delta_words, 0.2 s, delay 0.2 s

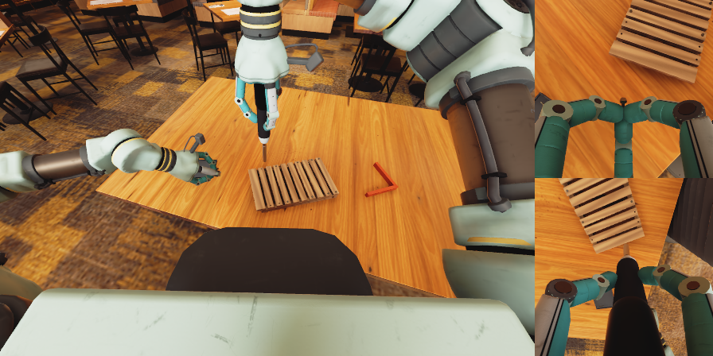R -10 241 339, 0 100 -1, -62 -1 -79, 22, tips 0 -16 146, 22 12 146, -13 8 146. L -166 460 353, 56 76 34, 79 -35 -51, 0, tips 0 7 132, 7 -5 132, -7 -4 132. Base. Camera 593, 0 81 59, 100 0 0

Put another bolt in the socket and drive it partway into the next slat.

R left 63 up 23 away 30 cw 6 close 14t501520489i474484484m525488483 L right 25 up 38 away 10 tipaway 13 cw 10 tipright 23 open 1t500497498i496503497m503502498 B500500500
